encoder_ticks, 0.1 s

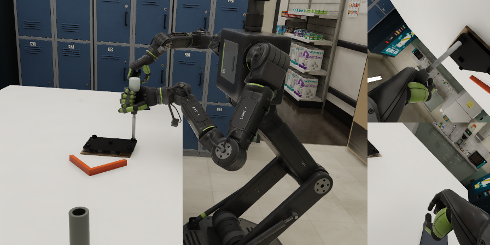R joints 37 87 -38 132 60 -64 49, 401 -334 143, 0 0 -100, 100 0 0, 0, tips 17 36 106, 19 58 108, 6 43 74, -10 40 66, -21 39 60. L joints 25 21 -53 125 -31 -70 -40, 504 84 163, 86 51 -6, -49 85 16, 0, tips 35 -64 103, 20 -37 68, 5 -36 68, -9 -31 65, -22 -29 63. Torso joints 352. Base. Camera 552 1269 507, -22 -92 -31, -98 21 7
2463,3042,1617,3545,2736,1319,2608,0,17,36,106,19,58,108,6,43,74,-10,40,66,-21,39,60,2333,2284,1441,3466,1692,1248,1597,0,35,-64,103,20,-37,68,5,-36,68,-9,-31,65,-22,-29,63,352,0,0,2048

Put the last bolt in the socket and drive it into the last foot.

2463,3043,1617,3545,2736,1320,2607,0,18,35,106,19,58,108,6,43,74,-10,40,66,-21,39,60,2334,2279,1438,3466,1691,1243,1595,0,35,-64,102,21,-44,58,5,-45,57,-9,-42,51,-22,-41,47,352,0,0,2048
